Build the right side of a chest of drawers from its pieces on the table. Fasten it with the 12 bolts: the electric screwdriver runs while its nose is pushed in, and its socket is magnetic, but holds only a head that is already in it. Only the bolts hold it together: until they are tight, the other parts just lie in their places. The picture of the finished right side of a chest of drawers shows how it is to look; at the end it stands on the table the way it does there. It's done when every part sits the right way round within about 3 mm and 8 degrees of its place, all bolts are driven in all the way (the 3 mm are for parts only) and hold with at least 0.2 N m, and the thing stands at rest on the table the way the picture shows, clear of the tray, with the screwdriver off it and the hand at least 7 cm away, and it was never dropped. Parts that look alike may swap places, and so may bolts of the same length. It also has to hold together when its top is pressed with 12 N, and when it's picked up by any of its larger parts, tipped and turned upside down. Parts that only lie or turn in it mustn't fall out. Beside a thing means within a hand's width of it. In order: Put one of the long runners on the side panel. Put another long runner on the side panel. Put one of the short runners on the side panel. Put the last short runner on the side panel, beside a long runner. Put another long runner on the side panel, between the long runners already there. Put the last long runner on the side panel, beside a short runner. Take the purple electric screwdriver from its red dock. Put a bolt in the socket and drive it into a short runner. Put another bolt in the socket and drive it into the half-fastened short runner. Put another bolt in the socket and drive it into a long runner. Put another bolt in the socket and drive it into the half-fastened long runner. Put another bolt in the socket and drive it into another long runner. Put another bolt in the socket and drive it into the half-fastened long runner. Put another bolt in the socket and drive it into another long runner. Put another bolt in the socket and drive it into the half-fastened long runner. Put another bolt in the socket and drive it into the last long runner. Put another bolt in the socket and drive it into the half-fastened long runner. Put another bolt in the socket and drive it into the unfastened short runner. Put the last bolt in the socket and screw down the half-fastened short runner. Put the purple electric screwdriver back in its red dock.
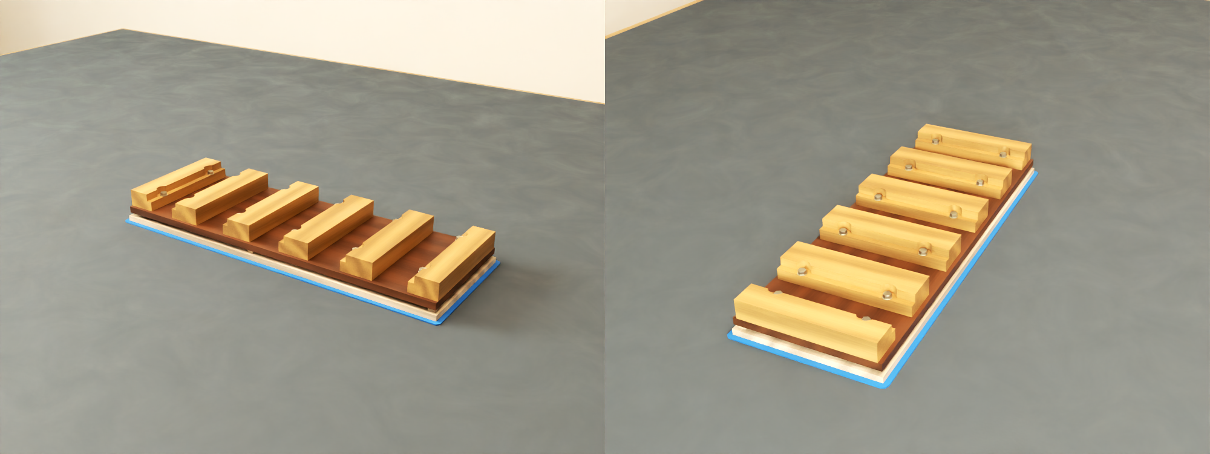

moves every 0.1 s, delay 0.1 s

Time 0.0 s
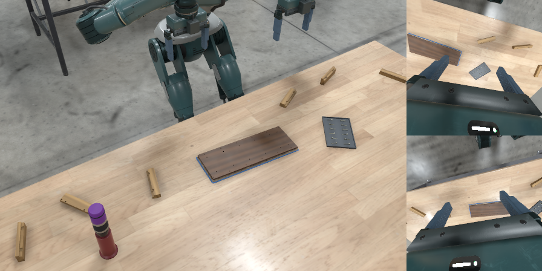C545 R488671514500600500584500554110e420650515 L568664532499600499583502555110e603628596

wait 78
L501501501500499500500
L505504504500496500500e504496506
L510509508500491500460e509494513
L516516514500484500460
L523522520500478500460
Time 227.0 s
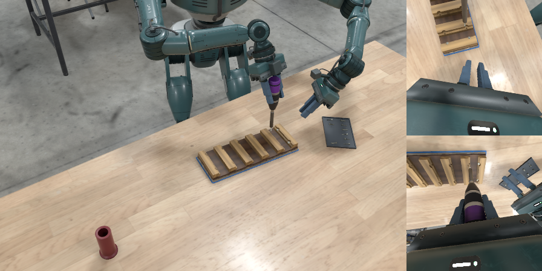C545 R556698492530588463577500563036e464660511 L586723505450586491499510599015e631662581

L553507509503505471500
L544509507503505475500
L532510505502504481503
L520511503502502488500
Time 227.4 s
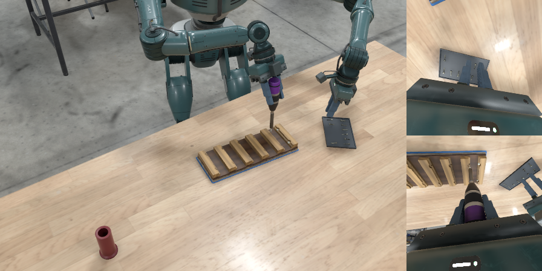C545 R556698491530588463577500563036e464660511 L609726509489599496509505599015e632656581

L510510501501501495497
L503507501
hold
hold
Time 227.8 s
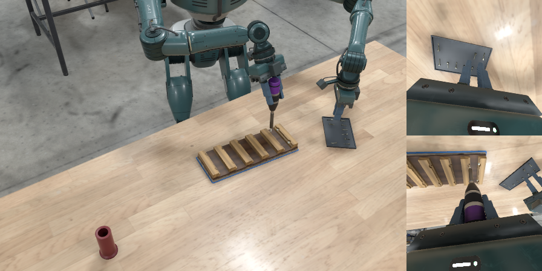C545 R556698491530588463577500563036e464660511 L614730510499600498512502599015e632657580

hold
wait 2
L500500500500500499503
hold
L500500500500500500497
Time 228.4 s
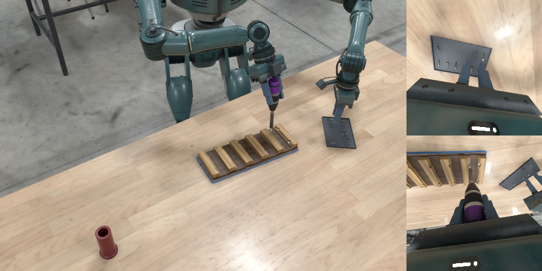C545 R556698491530588463577500563036e464660511 L614730510500600498512502599018e632657581

L500500500
hold
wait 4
L500500500500500500503
hold
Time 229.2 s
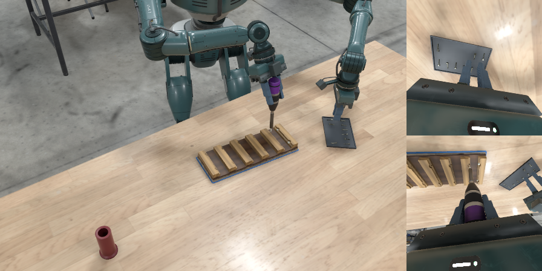C545 R556698491530588463577500563036e464660511 L614730510500600498512502599015e632657580

L500500500500500500497
hold
hold
hold
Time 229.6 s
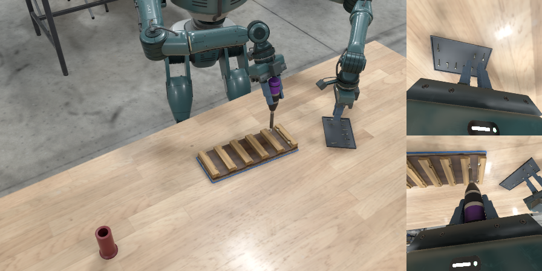C545 R556698491530588463577500563036e464660511 L614730510500600498512502599015e632657580

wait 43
R499500501 L500501500500500500497
R499503502 L500508500500500500509
R498506502 L500515500e498502496
R499505502 L499519500500500500497
R499503501 L499517499
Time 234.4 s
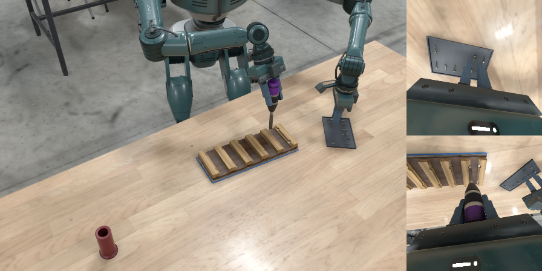C545 R555700492530588463577500563036e464661511 L614734510500600498511502599014e631658580

R500501501 L499513500
R500501501 L499508499
R499500502
L500501500
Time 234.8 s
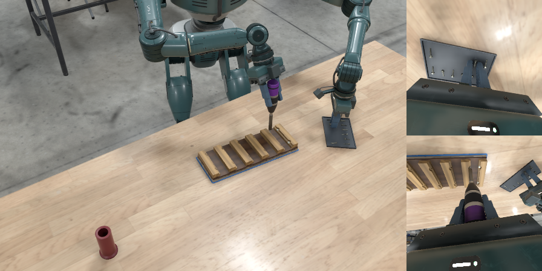C545 R555701492530588463577500563036e463662512 L614739509500600498511502599011e630660578

R499500500
R500500499501500501500
R502500497503500503500
R504499496504500504500
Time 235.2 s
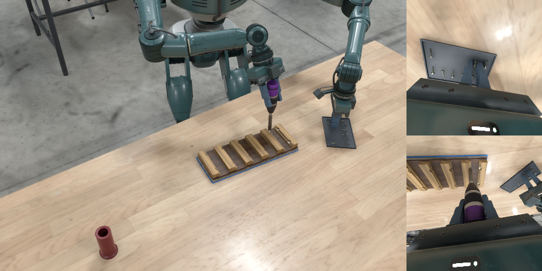C545 R555701492530588464577500563036e463662512 L614739509500600498511502599011e630660578

R504499495504500504500
R503500496504500503500
R502500498
hold
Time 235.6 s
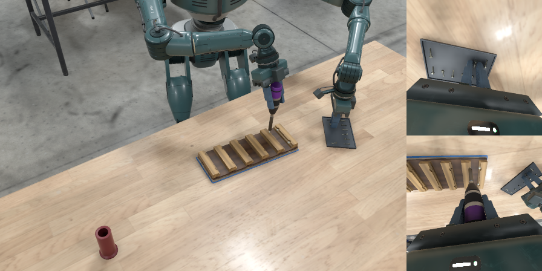C545 R557702490525592470577500563036e468660512 L614739509500600498511502599010e630660578

hold
hold
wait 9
L500501501500501500497
R500501500
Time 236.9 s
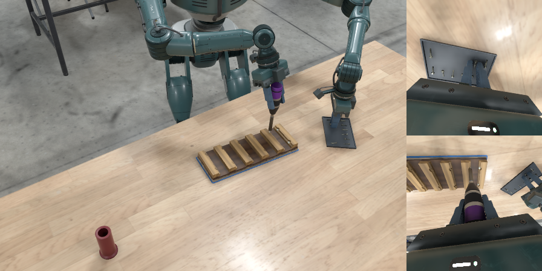C545 R557702490525592469577500563036e468660512 L614739509500600498511502599010e630660578

R500502500 L500501500500500500500
R500503500 L500501499500500500497
R500503500
R500504500
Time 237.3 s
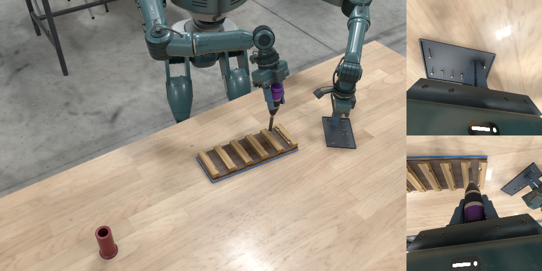C545 R557703490525592469577500563036e468661512 L614739510500600499512502599002e630660579

R500504500
R500504500
R500506500 L500501499500500500509
R500507500
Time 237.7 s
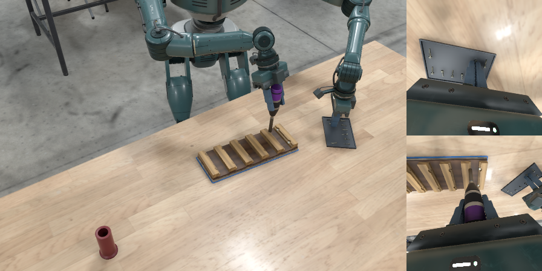C545 R557704490526592469577500563036e468661512 L614739510500600498512502599002e630660578

R500507500
L500501500
hold
hold
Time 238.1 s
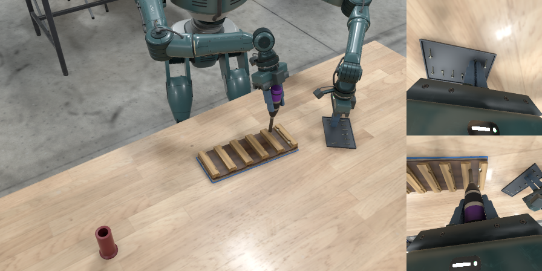C545 R557704490525592469577500563036e468662512 L614739510500600498512502599002e630660578

R499506500 L500499500
L500496500
L500491499
R500506500 L500485499
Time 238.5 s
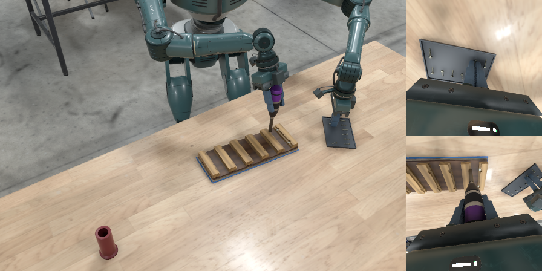C545 R557705490526592469577500564036e468662512 L614738510500600498512502599002e630660579

L500482499
L500483499
L500487499
R499506500 L500491499
